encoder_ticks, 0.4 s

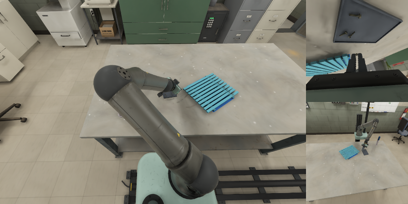R joints -59 53 -59 124 -18 -6 -82, 574 -28 53, 58 -46 -67, 75 62 22, 6. Torso joints 433. Base. Camera 5 149 674, 57 -1 -82, -2 -100 0
1382,2648,1376,3464,1849,1980,1113,6,433,0,0,2048

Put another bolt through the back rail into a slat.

1492,2577,1425,3428,1950,2037,1236,0,433,0,0,2048
